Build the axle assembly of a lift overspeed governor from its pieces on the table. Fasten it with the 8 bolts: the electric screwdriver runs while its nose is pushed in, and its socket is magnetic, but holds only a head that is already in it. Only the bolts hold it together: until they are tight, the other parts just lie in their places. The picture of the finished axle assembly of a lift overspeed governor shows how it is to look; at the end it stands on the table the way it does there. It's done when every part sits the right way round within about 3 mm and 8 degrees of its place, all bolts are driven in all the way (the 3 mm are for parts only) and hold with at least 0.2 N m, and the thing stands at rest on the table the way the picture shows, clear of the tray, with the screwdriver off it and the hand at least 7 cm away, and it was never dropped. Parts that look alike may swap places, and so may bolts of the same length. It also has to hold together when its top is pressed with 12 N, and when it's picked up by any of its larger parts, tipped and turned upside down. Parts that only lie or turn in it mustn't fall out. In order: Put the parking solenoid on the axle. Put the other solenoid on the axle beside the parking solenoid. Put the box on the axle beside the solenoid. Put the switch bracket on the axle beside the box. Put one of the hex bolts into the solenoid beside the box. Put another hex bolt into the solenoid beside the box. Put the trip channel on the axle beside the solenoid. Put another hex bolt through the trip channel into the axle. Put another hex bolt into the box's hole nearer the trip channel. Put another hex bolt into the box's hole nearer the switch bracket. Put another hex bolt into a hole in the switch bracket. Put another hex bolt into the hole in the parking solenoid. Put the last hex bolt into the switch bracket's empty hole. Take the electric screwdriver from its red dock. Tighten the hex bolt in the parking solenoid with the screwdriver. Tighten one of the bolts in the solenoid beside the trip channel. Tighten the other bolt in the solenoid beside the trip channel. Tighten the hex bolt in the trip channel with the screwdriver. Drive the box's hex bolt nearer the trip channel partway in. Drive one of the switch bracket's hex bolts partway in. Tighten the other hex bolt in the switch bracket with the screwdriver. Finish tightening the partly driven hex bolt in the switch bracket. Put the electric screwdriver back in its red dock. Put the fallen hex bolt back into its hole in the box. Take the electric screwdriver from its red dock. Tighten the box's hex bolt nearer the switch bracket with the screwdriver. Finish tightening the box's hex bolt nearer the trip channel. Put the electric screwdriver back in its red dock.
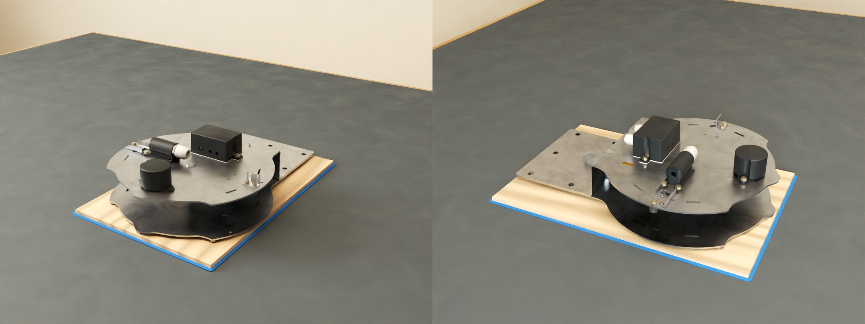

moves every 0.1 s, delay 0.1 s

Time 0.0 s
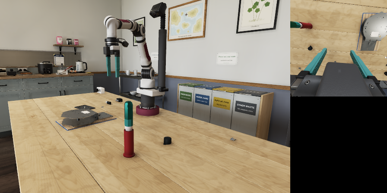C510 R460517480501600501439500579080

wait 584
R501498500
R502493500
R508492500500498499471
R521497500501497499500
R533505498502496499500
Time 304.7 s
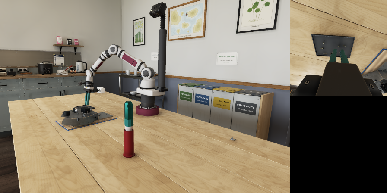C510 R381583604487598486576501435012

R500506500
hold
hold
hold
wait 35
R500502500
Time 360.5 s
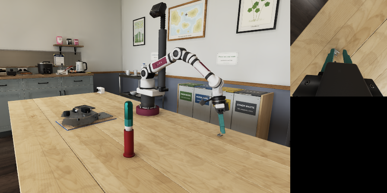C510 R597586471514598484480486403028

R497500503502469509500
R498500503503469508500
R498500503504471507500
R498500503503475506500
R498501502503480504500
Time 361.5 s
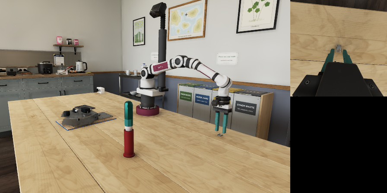C510 R594586472501600499561499421028

hold
hold
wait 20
R500501500
R500504500
R501507500
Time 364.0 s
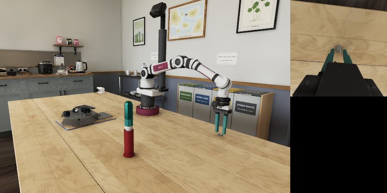C510 R594587472501600499561498421028

R501507500
R500506500
hold
hold
R500500500
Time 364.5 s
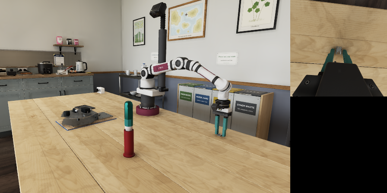C510 R594590472501600499561499421028

R500500500500500500496
hold
hold
R500500500500500500496
hold
R500500500500500500496
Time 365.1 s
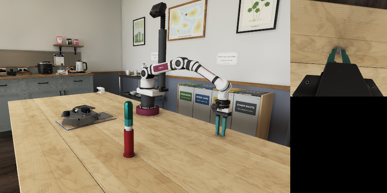C510 R594590472501600499561499421021

hold
R500500500500500500496
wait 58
R500497500
R501491500500501500500
R497483501500506500500
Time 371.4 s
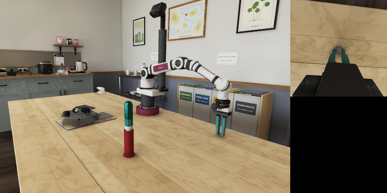C510 R594589472501600499561498421017

R490476503500515500500
R479473504501524500500
R467474505501531500500
R458477506502534500500
R452479507502533501500
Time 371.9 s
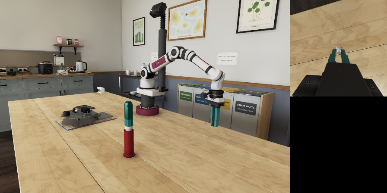C510 R584577475502600498526497404017

R449481508502532501500
R448484509501531501500
R447486510501530501500
R446487511502528502500
R447488512502528502500
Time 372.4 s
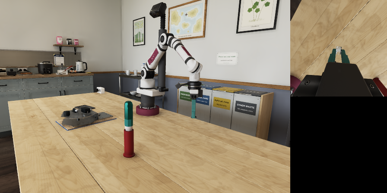C510 R558567480502600498470499405017

R447489513502528501500
R447491513501527501500
R446492513501527501500
R447492514501527501500
R448492515502527501500
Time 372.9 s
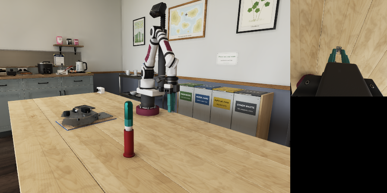C510 R532562486502600499428500431017

R448493515502527502500
R448494516501528502500
R448494517501528502500
R448494518501527501500
R447495518502527501500
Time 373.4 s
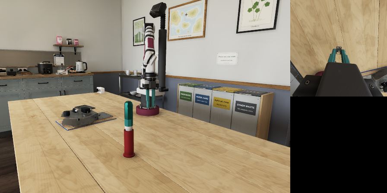C510 R508559493501600499405501470017

R447497517502528501500
R448498516501528502500
R448497517501529502500
R448497517501529502500
R447498517501528501500
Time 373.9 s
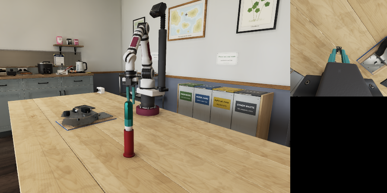C510 R479556502502600500403502525017

R447500517502528501500
R447500517502528501500
R447501517501528502500
R447502517501529502500
R447503516501529501500
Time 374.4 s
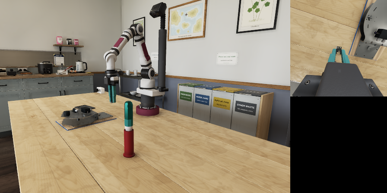C510 R451556510502600500428502570017

R447503516501528501500
R448504517501528501500
R448505518501529502500
R448506518501529502500
R448507518501530501500
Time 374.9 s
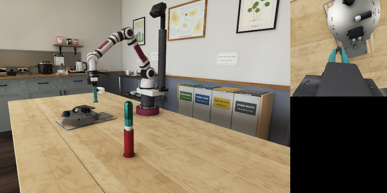C510 R424558518503600500473501596017

R449509519501531501500
R449509521501531501500
R450510521501532501500
R452513520501534502500
R456515519501535502500
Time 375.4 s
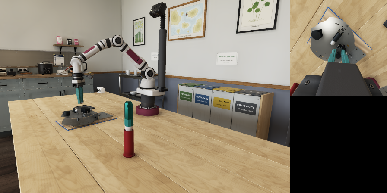C510 R399562527504600500523499597017

R462517518501534501500
R472519514501529501500
R484520508501522501500
R493518504500513501500
R497513501500506501500
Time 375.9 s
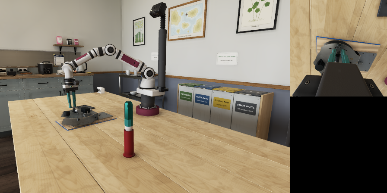C510 R381572535504600501572497569017

R499507500
hold
hold
R500500500
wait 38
R500501499
hold
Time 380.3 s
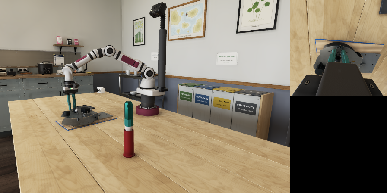C510 R381575535503600500574497567017

R500500500
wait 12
R500501500
hold
R500502500
R500503500
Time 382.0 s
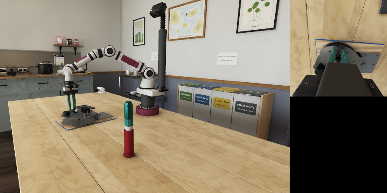C510 R381575535503600500574497567017

R500503499
R500502499
hold
hold
hold
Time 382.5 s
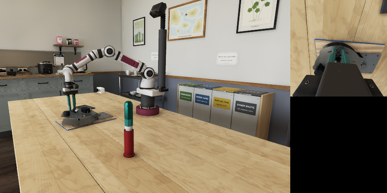C510 R381576535503600501574497567017

hold
hold
hold
hold
hold
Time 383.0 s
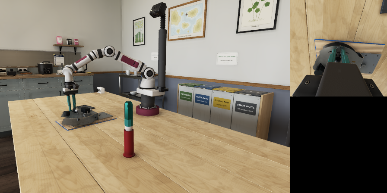C510 R381576535503600501574497567017

hold
hold
hold
hold
hold
hold
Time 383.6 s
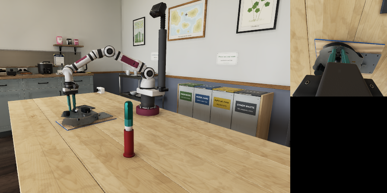C510 R381576535503600501574497567017

hold
hold
hold
hold
hold
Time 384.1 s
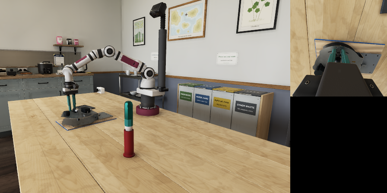C510 R381576535503600501574497567017

hold
hold
hold
hold
hold
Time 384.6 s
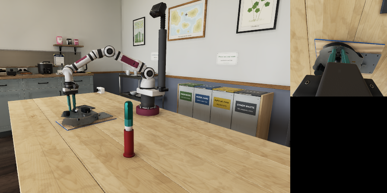C510 R381576535503600501574497567017

hold
hold
hold
hold
hold
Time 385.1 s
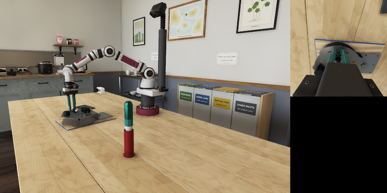C510 R381576535503600501574497567017

hold
hold
hold
R499501500499500500515
R499501500499500500508
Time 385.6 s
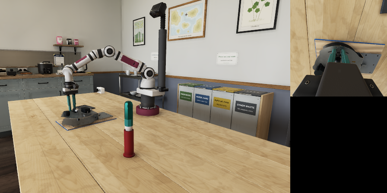C510 R381576535503600501574497567017

hold
hold
hold
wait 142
R501497500
R501492500
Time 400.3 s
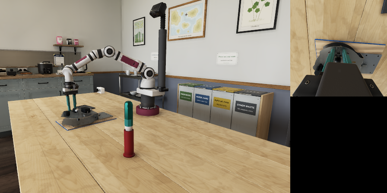C510 R380576535503600500574498567025

R500486502501499500500
R499483505501498501487
R498486516500496501500
R496491531500493500500
R494496543501492500500
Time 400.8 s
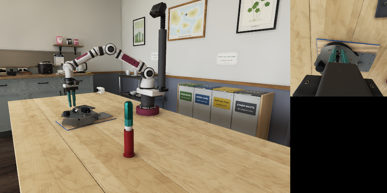C510 R380570538502600500572498569012

R493500548501492501500
R493503551501492501500
R492503552501492501500
R492504552501493501500
R491506552501493501500
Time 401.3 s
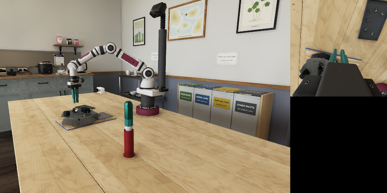C510 R377570563501600501561499579012

R491508551501493501500
R491509551501493501500
R491511551501492501500
R492513551501492501500
R493516549502492501500
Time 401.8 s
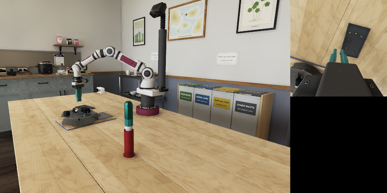C510 R373574590499600500550500587012

R494521545502492502500
R496524532501493502500
R497524518501495501500
R499518508
R500511502
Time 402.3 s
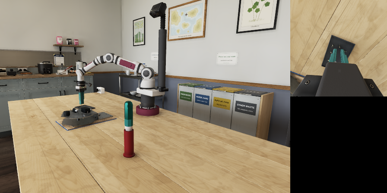C510 R371585609497600501538500593012

R500506499
hold
R500500500
hold
hold
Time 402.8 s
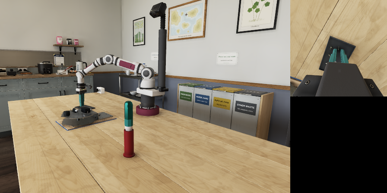C510 R371588609497600502537500593012

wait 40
R499502500
R499504499500501500500
R500505499
R500504499
hold
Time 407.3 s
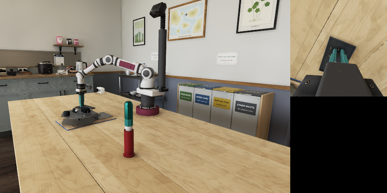C510 R371589609497600502538499592012

R500501500
R500500500500500500496
hold
R500500500500500500496
R500500500500500500497
hold
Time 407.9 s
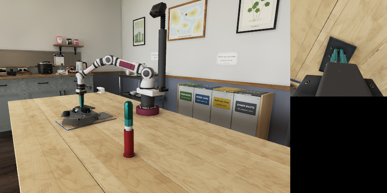C510 R370590609497600502538500592007

hold
R500500500500500500497
hold
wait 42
R500496500
R501490499499501500500
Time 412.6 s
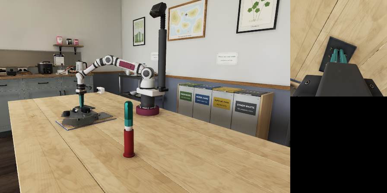C510 R370590609497600502538500592006

R504481493495505497500
R508474485489510493500
R514474473483514490500
R519477462479517487500
R522481455477518485500
